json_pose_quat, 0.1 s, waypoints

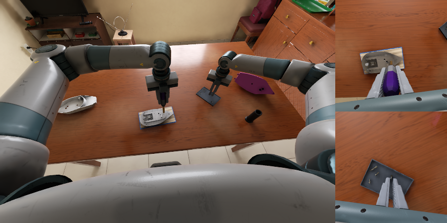R 614 -358 29, -1 0 -100, -54 -84 1, 9. L 486 -19 168, 1 0 -100, 12 -99 0, 29. Base. Camera 123 -8 679, 50 -5 -86, -9 -100 0
{"right": {"position": [0.614, -0.358, 0.029], "rotation": [0.001, 0.960, -0.279, -0.006], "gripper": 0.009}, "left": {"position": [0.486, -0.019, 0.168], "rotation": [0.001, 0.998, 0.061, 0.005], "gripper": 0.029}, "base": [0.000, 0.000, 0.000]}

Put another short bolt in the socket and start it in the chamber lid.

{"right": {"gripper": 0.010}, "left": {"position": [0.486, -0.019, 0.175], "rotation": [-0.001, 0.998, 0.061, 0.002], "gripper": 0.019}, "base": [0.000, 0.001, 0.000]}
